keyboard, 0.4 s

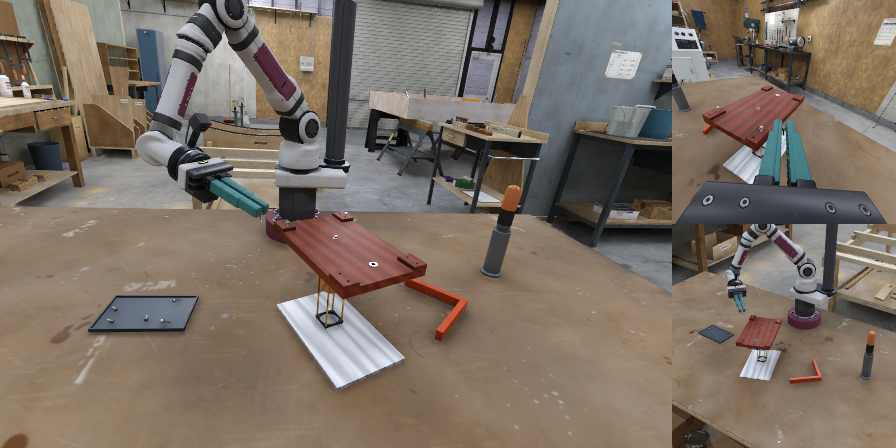R -109 196 519, 83 24 -50, -52 1 -85, 6. Camera 407, 3 38 92, 100 -7 0

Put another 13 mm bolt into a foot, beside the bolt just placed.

> d15 f3 w18 x6
